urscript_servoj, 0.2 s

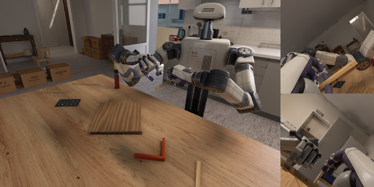R joints 54 33 -16 89 108 -73 -41, 592 -140 335, 18 69 -70, 18 68 71, 32, tips 15 23 124, 24 71 126, 6 70 125, -10 40 66, -22 39 60. L joints 60 8 -35 77 113 -78 -52, 521 -92 290, -23 -67 -71, 18 68 -71, 0, tips 19 -36 106, 20 -58 107, 6 -45 63, -10 -43 56, -22 -41 51. Torso joints 604. Base. Camera 1224 88 564, -82 -38 -43, -43 90 1
servoj([0.9457, 0.5807, -0.2847, 1.5466, 1.8784, -1.2714, -0.7090]) # right
rq_move(170) # right
set_thumb([0.015, 0.023, 0.124]) # right
set_index([0.024, 0.071, 0.126]) # right
set_middle([0.006, 0.070, 0.125]) # right
set_ring([-0.010, 0.040, 0.066]) # right
set_little([-0.022, 0.039, 0.060]) # right
servoj([1.0547, 0.1472, -0.6036, 1.3369, 1.9746, -1.3591, -0.8993]) # left
rq_move(255) # left
set_thumb([0.019, -0.036, 0.106]) # left
set_index([0.020, -0.058, 0.107]) # left
set_middle([0.006, -0.045, 0.063]) # left
set_ring([-0.010, -0.043, 0.056]) # left
set_little([-0.022, -0.041, 0.051]) # left
set_torso([0.604])
set_base([0.000, 0.000, 0.0000])

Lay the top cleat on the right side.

set_thumb([0.015, 0.024, 0.124]) # right
set_index([0.023, 0.070, 0.125]) # right
set_middle([0.007, 0.071, 0.125]) # right
set_little([-0.021, 0.039, 0.060]) # right
set_thumb([0.021, -0.045, 0.102]) # left
set_index([0.020, -0.048, 0.102]) # left
set_little([-0.021, -0.041, 0.051]) # left
set_base([0.000, 0.000, 0.0001])
